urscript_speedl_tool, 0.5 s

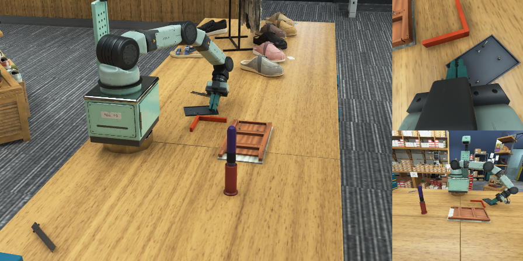R 62 879 2104, -24 67 -70, -95 0 32, 6. Camera 901, -1 43 90, 100 1 0

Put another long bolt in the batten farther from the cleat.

speedl(in_tool([0.023, -0.006, -0.011, 0.01, -0.02, 0.01]), a=5)
rq_move(245)
